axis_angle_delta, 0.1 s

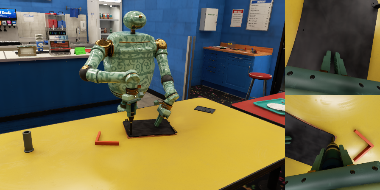R 520 -255 154, 2 0 -100, 35 -94 1, 36. L 485 -46 30, -14 -40 -91, -94 33 0, 11. Base. Camera 1610 -864 661, -81 50 -30, 52 85 3

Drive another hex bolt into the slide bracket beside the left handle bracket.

right position: 0.0 0.0 -0.5; rotation: 0.70 0.70 -0.16 0.3; gripper: 0.0
left position: 0.0 0.0 -0.2; rotation: 0.80 0.50 0.34 0.1; gripper: 1.2
base: 0.0 0.0 0.0
